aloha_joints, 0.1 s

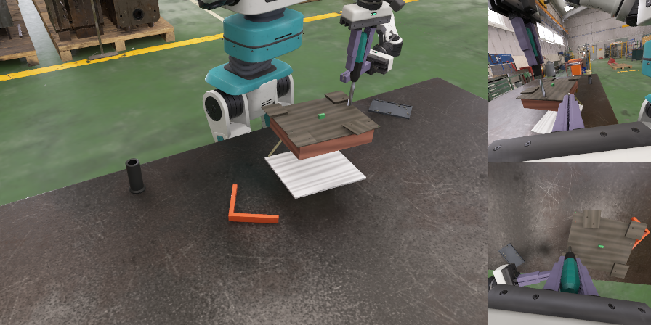R joints 119 18 -112 79 -57 86 70, 489 -84 315, -8 2 -100, -28 -96 0, 27. L joints 40 52 -65 104 -34 42 -94, 399 11 214, 0 -99 -14, -100 0 0, 2. Torso joints 392. Base. Camera 1111 -1067 802, -60 54 -59, 67 74 0
[0.704, 0.905, -1.138, 1.813, -0.595, 0.725, -1.644, 0.01, 2.071, 0.313, -1.963, 1.373, -0.987, 1.497, 1.214, 0.21, 0.392, 0.000, 0.000, 0.000]

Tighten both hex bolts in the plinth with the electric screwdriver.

[0.703, 0.905, -1.138, 1.814, -0.595, 0.725, -1.644, 0.00, 2.073, 0.323, -1.951, 1.379, -0.993, 1.504, 1.165, 0.00, 0.392, 0.000, 0.000, 0.000]
